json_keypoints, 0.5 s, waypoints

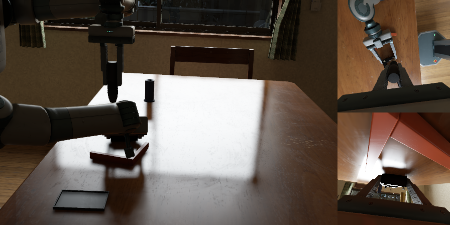R 573 -83 21, -13 84 -53, -99 -16 0, 88. L 537 -87 194, 1 1 -100, -100 3 -1, 31. Base. Camera 748 -1251 490, -3 95 -31, 100 5 4
{"right": {"points": [588.7, -184.1, 83.9, 626.2, -74.7, 21.0, 519.5, -91.8, 20.6]}, "left": {"points": [535.5, -88.6, 314.4, 511.0, -86.5, 194.2, 562.4, -87.8, 194.7]}, "base": [0.0, 0.0, 0.000]}

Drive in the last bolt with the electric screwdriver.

{"right": {"points": [588.6, -184.2, 84.2, 606.5, -78.3, 20.9, 539.4, -88.9, 20.6]}, "left": {"points": [534.7, -92.7, 308.4, 515.3, -90.5, 188.2, 556.6, -91.7, 188.6]}}
